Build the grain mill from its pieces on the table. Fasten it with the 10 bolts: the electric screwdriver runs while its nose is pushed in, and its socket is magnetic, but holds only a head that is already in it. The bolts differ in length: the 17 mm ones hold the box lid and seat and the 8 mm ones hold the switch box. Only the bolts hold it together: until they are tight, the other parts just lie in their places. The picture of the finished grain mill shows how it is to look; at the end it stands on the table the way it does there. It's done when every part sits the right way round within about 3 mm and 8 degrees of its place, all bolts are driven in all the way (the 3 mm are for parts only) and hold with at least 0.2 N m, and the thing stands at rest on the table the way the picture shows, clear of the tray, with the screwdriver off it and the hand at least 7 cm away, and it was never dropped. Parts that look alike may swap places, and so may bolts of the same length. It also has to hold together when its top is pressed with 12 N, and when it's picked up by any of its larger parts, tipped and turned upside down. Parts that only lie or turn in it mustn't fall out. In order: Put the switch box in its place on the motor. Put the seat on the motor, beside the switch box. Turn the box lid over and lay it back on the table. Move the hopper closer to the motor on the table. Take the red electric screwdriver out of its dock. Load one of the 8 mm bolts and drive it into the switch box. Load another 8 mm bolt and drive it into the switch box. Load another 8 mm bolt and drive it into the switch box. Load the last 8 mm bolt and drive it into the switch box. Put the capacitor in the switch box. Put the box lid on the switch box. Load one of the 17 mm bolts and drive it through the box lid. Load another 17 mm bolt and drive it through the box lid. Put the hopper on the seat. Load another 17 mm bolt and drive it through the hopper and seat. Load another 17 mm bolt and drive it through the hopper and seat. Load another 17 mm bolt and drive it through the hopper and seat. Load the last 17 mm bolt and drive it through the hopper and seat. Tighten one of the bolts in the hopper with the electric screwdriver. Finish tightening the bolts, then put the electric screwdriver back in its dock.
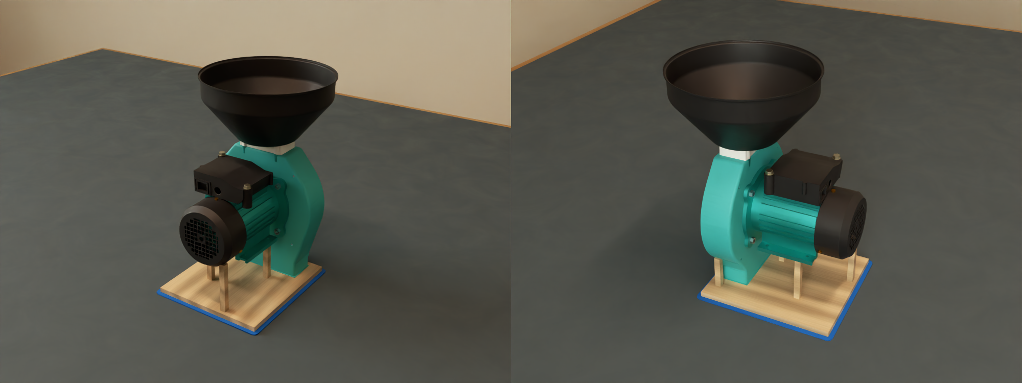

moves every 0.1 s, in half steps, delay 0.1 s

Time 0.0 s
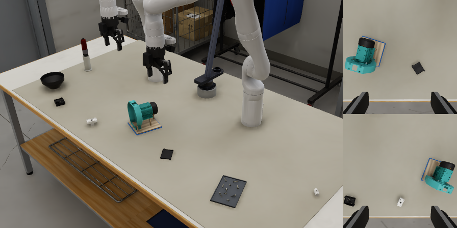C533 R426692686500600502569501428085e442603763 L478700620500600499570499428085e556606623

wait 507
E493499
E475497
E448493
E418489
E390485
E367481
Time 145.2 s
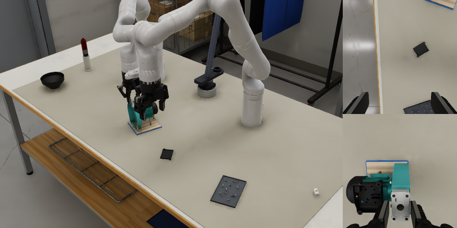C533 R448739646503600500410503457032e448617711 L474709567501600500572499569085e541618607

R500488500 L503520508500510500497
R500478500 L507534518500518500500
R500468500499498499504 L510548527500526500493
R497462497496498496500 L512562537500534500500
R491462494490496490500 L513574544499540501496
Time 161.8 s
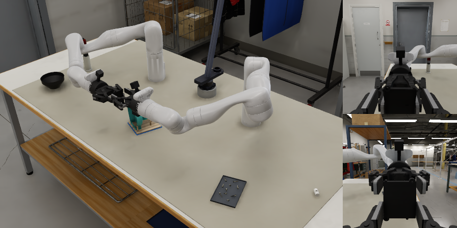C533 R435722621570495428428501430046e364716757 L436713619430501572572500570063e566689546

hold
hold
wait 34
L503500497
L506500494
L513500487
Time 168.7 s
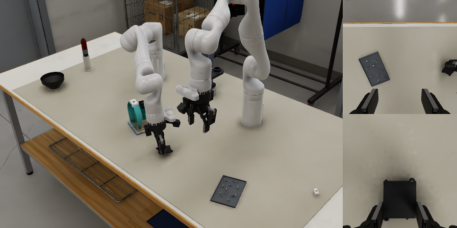C533 R478771594510599504524501403046e452674667 L516709544498600501430498572063e558610611

R500502500500500500500
R499500501
L500502500
hold
hold
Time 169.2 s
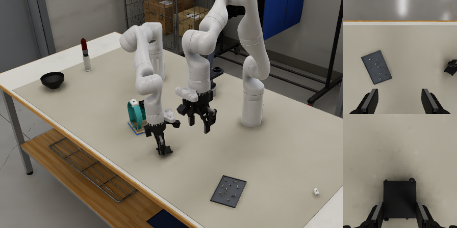C533 R478771594510599504524501403046e452674667 L516709544501600501430500572063e556611610

hold
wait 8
R501502499
R500506497501500501500
R500508497
R501508499
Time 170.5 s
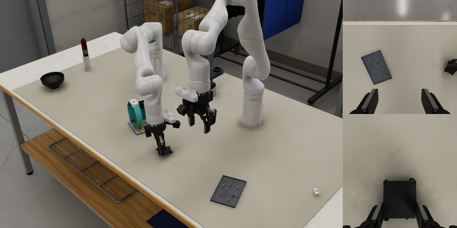C533 R478772594510599504524502403046e452675667 L516710544501600501430500572063e556611610

R499508499
R500508500
R500506500
hold
hold
hold
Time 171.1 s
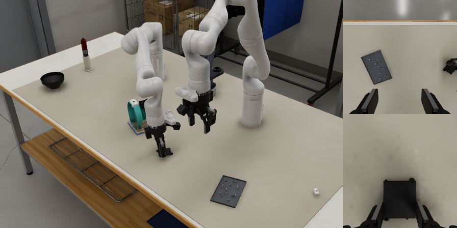C533 R478773594510599504524502403046e453677666 L516710544501600501430500572063e556611610

hold
Re511496500
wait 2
R499500499500500500515
R500500500500500500513
hold
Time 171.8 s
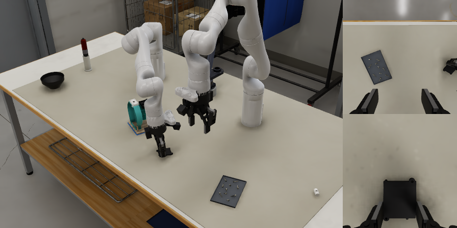C533 R478773594510599504524502403048e454676666 L516710544501600501430500572063e556611610

hold
hold
hold
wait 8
Re511496500
hold
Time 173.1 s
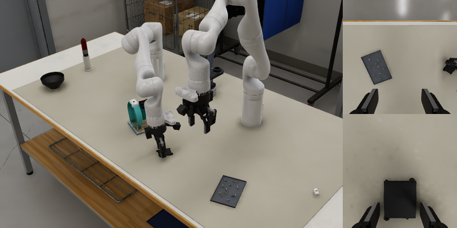C533 R479773594510599505524502403059e454676666 L516710544501600501430500572063e556611610

hold
hold
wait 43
R499496499
R499490499
R497478500
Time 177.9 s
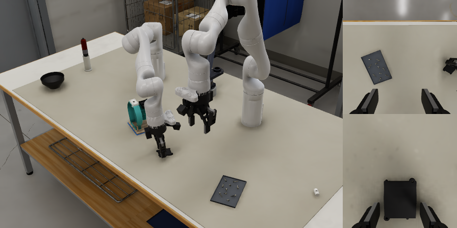C533 R478773594510599505524502403059e454676666 L516710544501600501430500572063e556611610

R497468500
R490460502
R480454503501500501503
R462452510501500501503
R449456518501502501497
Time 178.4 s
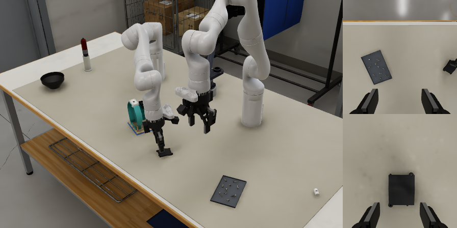C533 R476763594509599505524502403061e452670669 L516710544501600501430500572063e556611610

R431462525
R423468531503502500492
R413470535
R413472541503502500500
R414472542501502501500
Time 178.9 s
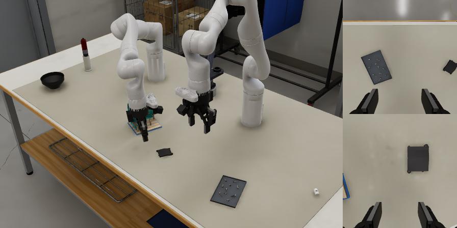C533 R458755601509599505522503403054e441661675 L516710544501600501430500572063e556611610

R416474541501502501497
R416474541501502501500
R417476545504502501500
R419476546
R420478548501502501497
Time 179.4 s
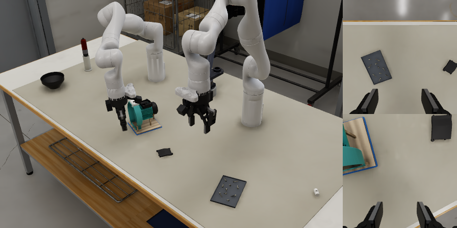C533 R437748612508599506521505402051e428652685 L516710544501600501430500572063e556611610

R421480549501502501500
R423484551503502503500
R424486552
R426484553501504501497
R424486555501504501500
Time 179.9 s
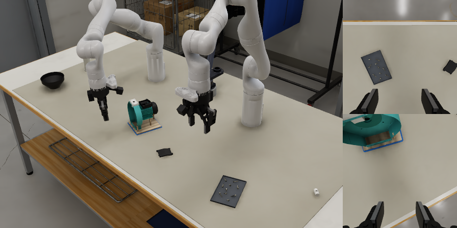C533 R416743625506600508520506402048e418645696 L516710544501600501430500572063e556611610

R426486556
R424490560504502501500
R424490560504502501496
R430492560503502500500
R429494562501502501500
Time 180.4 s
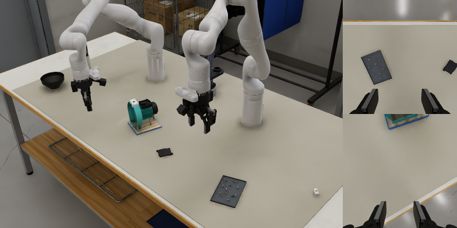C533 R397740640506599509517508402041e409640708 L516710544501600501430500572063e556611610

R429492562500502503500
R432496565501502501497
R430498569503504503500
R433498572
R437496573501502501500
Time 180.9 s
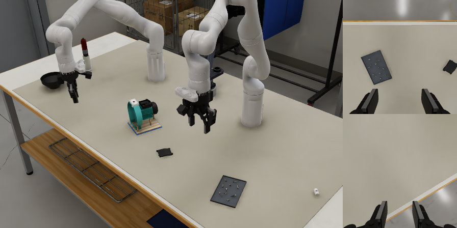C533 R378739657504599510515509402038e402637721 L516710544501600501430500572063e556611610

R437496576501502501497
R440498573501502501500
R440500576501502501500
R440502579501502501500
R440506579501502501497
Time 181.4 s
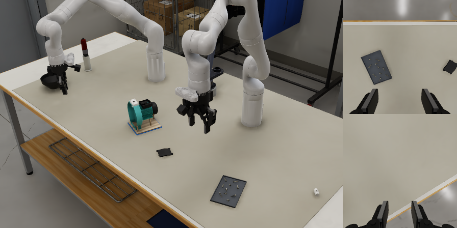C533 R362738676503599511513511401035e398634734 L516710544501600501430500572063e556611610

R442508580501502501500
R443514584503502503500
R445514586
R446512584501504501496
R445512588
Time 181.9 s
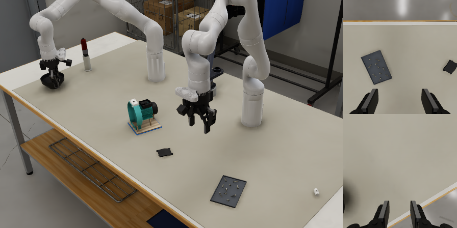C533 R346741699502599512511512401028e393634749 L516710544501600501430500572063e556611610

R446516590501502501500
R446514593501502501500
R449514593501502501500
R453514586501502501500
R461516574501502501497
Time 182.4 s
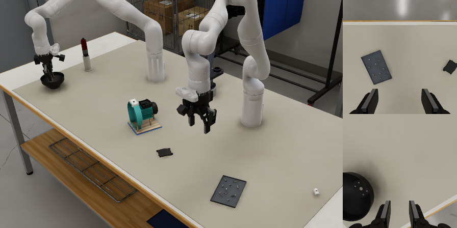C533 R333744721501599513509513401028e389636759 L516710544501600501430500572063e556611610

R471512558
R477508547501502501500
R486504526
R495502511501500501500
hold
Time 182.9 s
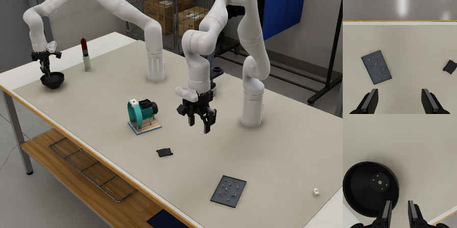C533 R326747735501599514507514401025e387638766 L516710544501600501430500572063e556611610

hold
hold
hold
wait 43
R500506500
R500514500
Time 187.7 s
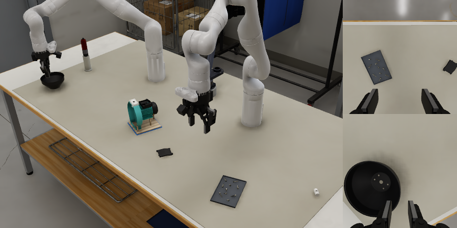C533 R326747735500599515508514401025e387638766 L516710544501600501430500572063e556611610

R500526503
R500534503
R500542506500502500500
R499544504
R500540506
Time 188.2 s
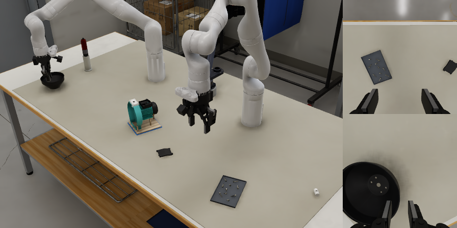C533 R326754736501599515507514401025e385640766 L516710544501600501430500572063e556611610

R500532503
R499520504
R499512501499500501475
hold
hold
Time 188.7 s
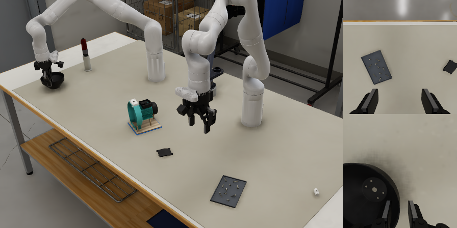C533 R326761737500599514507514401025e383643766 L516710544501600501430500572063e556611610

hold
hold
R500500500
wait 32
R500498500
R500494500
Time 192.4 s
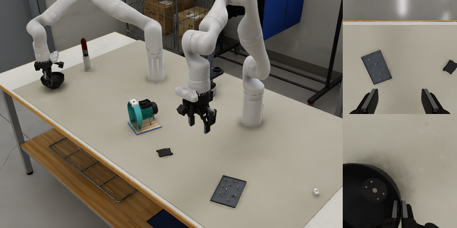C533 R326762737500599514507514401004e383643766 L516710544501600501430500572063e556611610

R501484499
R503474497
R510468493
R522468486
R539472474501502499500
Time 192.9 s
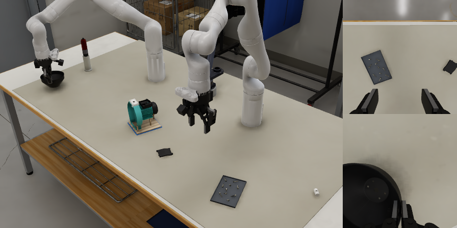C533 R327756736500599514506514401004e386639766 L516710544501600501430500572063e556611610

R553480460
R569490450
R580500444500502500500
R584500442
R585500441
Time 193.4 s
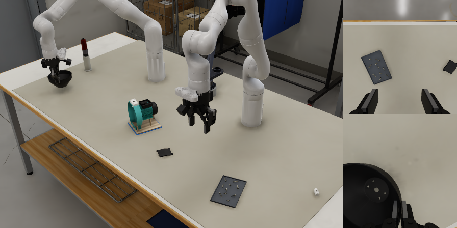C533 R342753726501599514505514401004e392633761 L516710544501600501430500572063e556611610

R585498441
R585498441500502500500
R585498441
R587500439499502499500
R584500439
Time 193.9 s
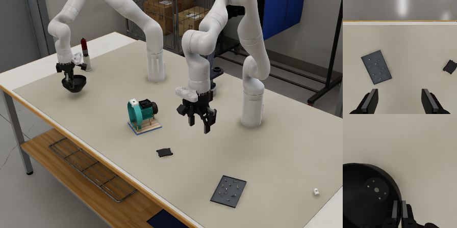C533 R364753710500599514503514401004e400626752 L516710544501600501430500572063e556611610

R585498441
R587498439501502499500
R588500441
R588500441499502499500
R587502442
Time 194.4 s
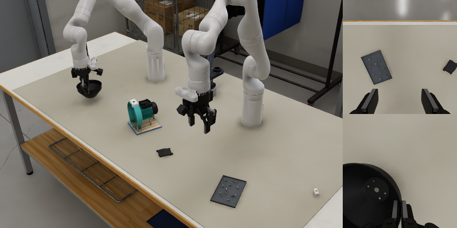C533 R386753694501599514502514401004e408623741 L516710544501600501430500572063e556611610

R585502441
R584502439500502500500
R578504445
R570508451
R557512461
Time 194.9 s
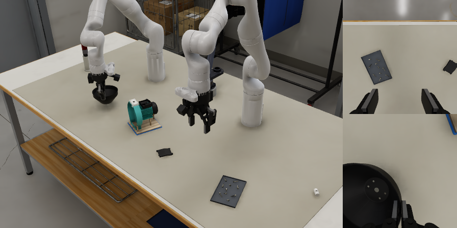C533 R408754679501599513500513401004e416622729 L516710544501600501430500572063e556611610

R545516468
R528516480499502499500
R515516490
R506512497
R503508500
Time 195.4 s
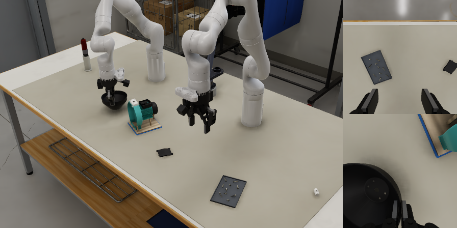C533 R418758672502599513499513401004e418624721 L516710544501600501430500572063e556611610

hold
hold
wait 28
R500500500
R500502500503500500500
R500504500
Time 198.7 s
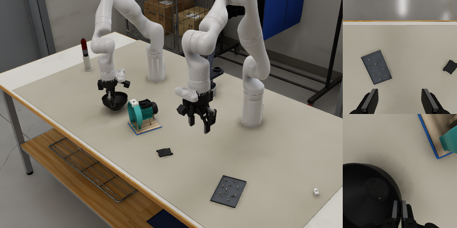C533 R419759672502599512500512401004e418625721 L516710544501600501430500572063e556611610

R500506500504500501500
R500506500504500501500
R501508499506500500500
R500508500506500500500
R500506500506500500500
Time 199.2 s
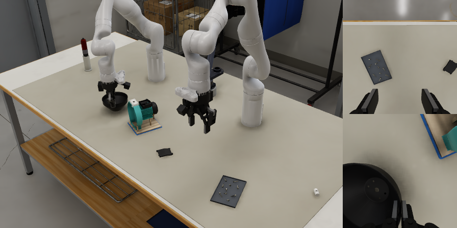C533 R419760672502599516500516401004e418626718 L516710544501600501430500572063e556611610

R500504500
hold
hold
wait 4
R500498500500500500514
R500500500500500500511
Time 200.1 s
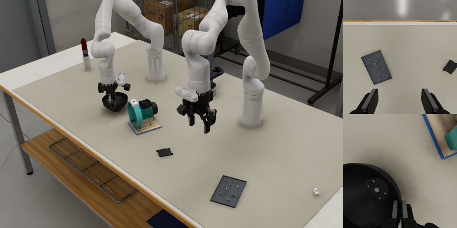C533 R419761672502598518500518402004e417628716 L516710544501600501430500572063e556611610

hold
R500500500
hold
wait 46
R500498500
R500494500
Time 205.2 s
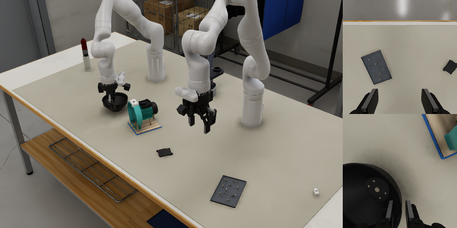C533 R419761672502598518500518402017e417628716 L516710544501600501430500572063e556611610

R499484499
R500472497
R499462499
R496454510500502500500
R488450524500504500505
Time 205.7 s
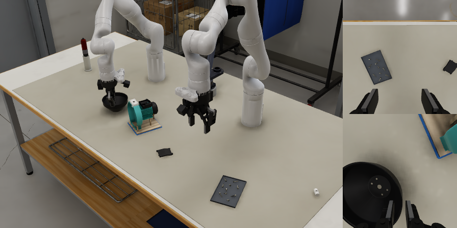C533 R419755672502598518499518402017e419624720 L516710544501600501430500572063e556611610

R484448540499506501500
R478452557499510501504
R471454575499512501500
R464456585499514501500
R464456588496514501503
